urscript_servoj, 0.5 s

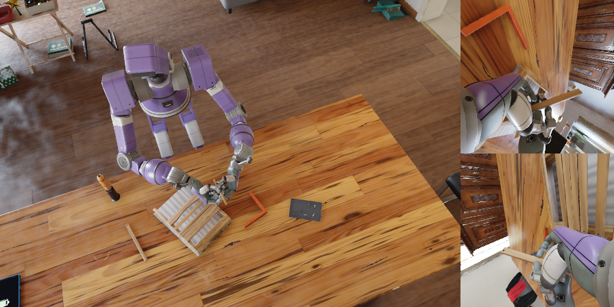R joints 56 15 -41 96 42 -38 141, 586 98 944, 37 91 21, 50 0 -86, 3, tips 18 33 106, 18 58 108, 7 45 63, -10 43 56. L joints 40 24 -10 101 72 -53 104, 568 84 932, 34 -92 20, -52 0 86, 12, tips 17 -28 106, 18 -67 108, 6 -43 74, -10 -40 66. Torso joints 419. Base. Camera 1303 -13 2397, -52 12 -84, 34 94 -7
servoj([0.9811, 0.2681, -0.7234, 1.6703, 0.7254, -0.6715, 2.4525]) # right
rq_move(247) # right
set_thumb([0.018, 0.033, 0.106]) # right
set_index([0.018, 0.058, 0.108]) # right
set_middle([0.007, 0.045, 0.063]) # right
set_ring([-0.010, 0.043, 0.056]) # right
servoj([0.6994, 0.4165, -0.1795, 1.7618, 1.2493, -0.9333, 1.8195]) # left
rq_move(222) # left
set_thumb([0.017, -0.028, 0.106]) # left
set_index([0.018, -0.067, 0.108]) # left
set_middle([0.006, -0.043, 0.074]) # left
set_ring([-0.010, -0.040, 0.066]) # left
set_torso([0.419])
set_base([0.000, 0.000, 0.0000])

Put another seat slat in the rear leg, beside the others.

servoj([0.9817, 0.2687, -0.7239, 1.6696, 0.7282, -0.6702, 2.4508]) # right
rq_move(255) # right
set_thumb([0.018, 0.038, 0.103]) # right
set_index([0.020, 0.051, 0.104]) # right
servoj([0.6992, 0.4110, -0.1846, 1.7628, 1.2410, -0.9306, 1.8232]) # left
rq_move(221) # left
set_index([0.017, -0.067, 0.108]) # left
set_middle([0.006, -0.044, 0.075]) # left
